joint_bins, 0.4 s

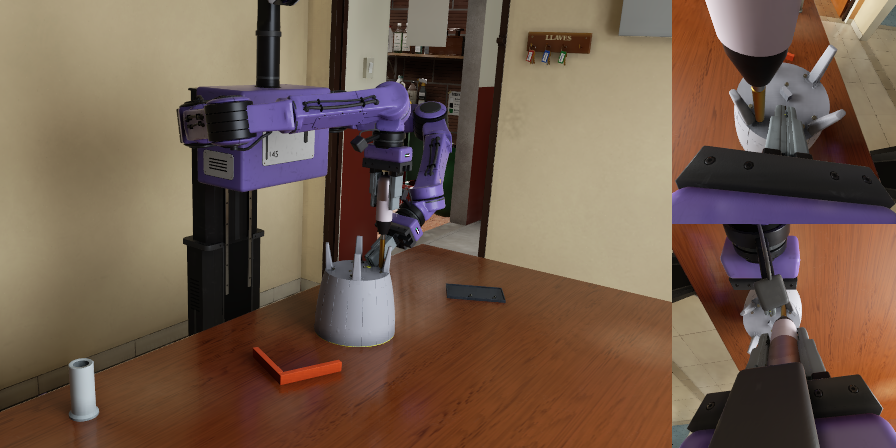R joints 99 35 91 97 58 118 111, 502 -108 294, 1 -1 -100, 100 2 1, 35. L joints 92 21 63 87 -11 -36 105, 475 -100 160, -14 -81 -57, -99 17 0, 2. Torso joints 771. Base. Camera 1288 -1297 619, -59 77 -26, 79 62 4

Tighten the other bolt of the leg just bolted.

127 129 128 129 128 127 129 67 128 128 128 128 128 128 128 16 128 128 128 128
